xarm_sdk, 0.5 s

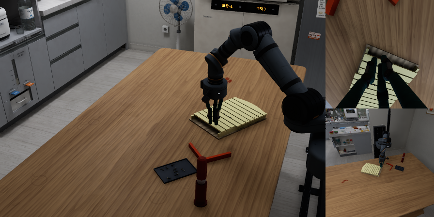R 554 -157 69, 1 -7 -100, 84 55 -3, 14. Base. Camera 192 1249 945, 34 -80 -49, -92 -39 -2
arm.set_servo_cartesian([554.3, -156.9, 69.3, -178.1, 3.4, 123.3])
arm.set_gripper_position(93)
base.move(0.0, 0.0, 0.0)

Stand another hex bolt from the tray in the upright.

arm.set_servo_cartesian([558.6, -101.5, 70.6, -177.2, 5.3, 101.8])
base.move(0.0, 0.2, 0.0)
